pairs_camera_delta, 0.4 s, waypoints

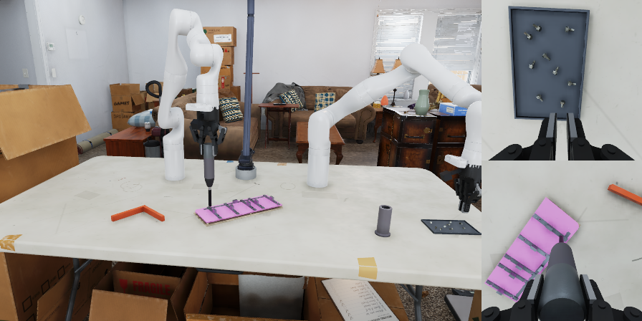R -111 -42 1216, 0 96 29, -92 -11 37, 37. L 745 147 1171, -3 96 28, 1 -28 96, 10. Camera 542, 0 -96 -28

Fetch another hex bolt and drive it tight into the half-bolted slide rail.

R: position x=+0 y=-1 z=+0 rotation rx=+0.0 ry=-0.1 rz=+0.0 grip=-37 | L: position x=+11 y=+19 z=+7 rotation rx=+0.1 ry=+5.0 rz=+0.0
